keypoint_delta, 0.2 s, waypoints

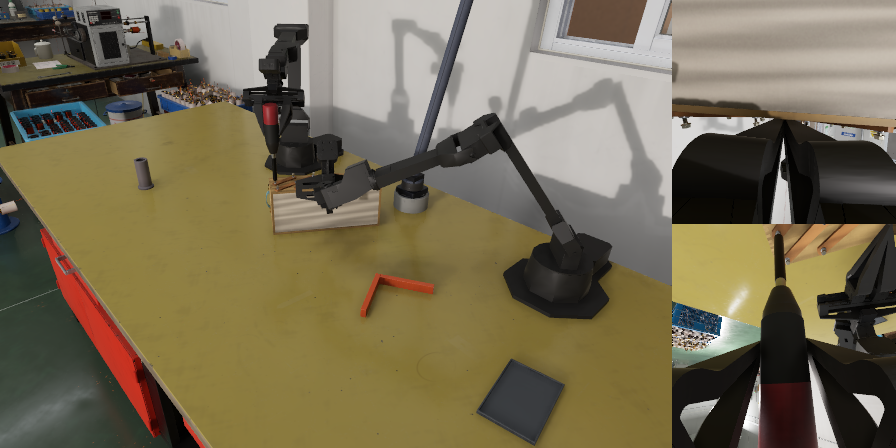R -152 393 1123, -2 66 -75, 100 -1 -4, 36. L -24 529 1114, -9 31 95, -100 1 -10, 0. Camera 664, 0 50 86, 100 -1 0

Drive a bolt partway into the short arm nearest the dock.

R500500500510500500490500500 L500500500
